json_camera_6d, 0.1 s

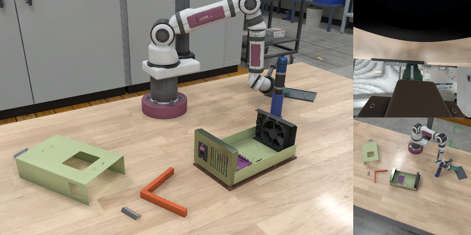R 449 -109 1506, 67 8 74, -68 -33 65, 6. Camera 583, 0 -90 -44
{"arm": {"position": [0.449, -0.109, 1.506], "rotation": [-0.295, 0.942, 0.160, -0.683, -0.326, 0.654], "gripper": 0.006}}

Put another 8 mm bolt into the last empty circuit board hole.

{"arm": {"position": [0.444, -0.124, 1.496], "rotation": [-0.294, 0.946, 0.139, -0.696, -0.311, 0.647], "gripper": 0.000}}
